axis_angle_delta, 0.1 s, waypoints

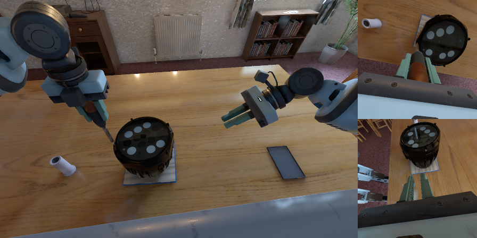R 430 -195 269, 0 81 -59, 100 1 0, 16. L 445 175 328, 1 0 -100, 0 -100 0, 30. Base. Camera 147 -9 629, 65 -8 -75, -12 -99 0

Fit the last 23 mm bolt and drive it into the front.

right position: 0.0 0.0 0.0; rotation: -0.91 -0.25 -0.34 0.3
left position: 0.0 -0.1 0.1; rotation: -0.99 0.10 -0.05 0.3; gripper: 0.1
base: 0.0 0.0 0.0
